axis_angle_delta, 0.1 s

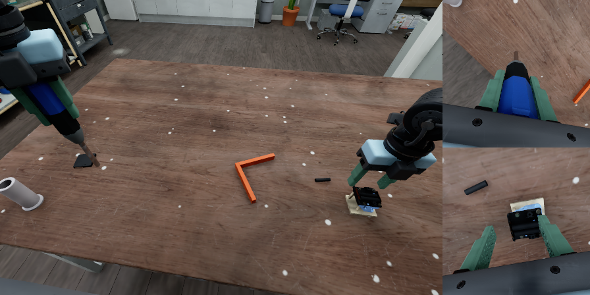R 513 -305 852, 0 0 -100, 3 -100 0, 60. L 441 330 1047, 0 0 -100, 58 -81 0, 33. Base. Head 8 48. Camera 206 11 1266, 66 9 -74, 14 -99 0

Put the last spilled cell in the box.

right position: 2.6 3.2 0.1; rotation: 0.00 0.00 1.00 5.0
left position: 0.0 0.0 0.1; gripper: 0.0
base: 0.0 0.0 0.0
